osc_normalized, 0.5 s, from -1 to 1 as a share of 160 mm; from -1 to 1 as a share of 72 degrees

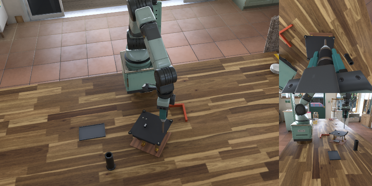R 495 2 295, 0 0 -100, 91 -41 -1, 37. Camera 1272 -223 1213, -71 11 -70, 18 98 -3

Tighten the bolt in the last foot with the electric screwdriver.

[0.213, -0.162, -0.010, 0.003, 0.000, -0.088, 1.00]
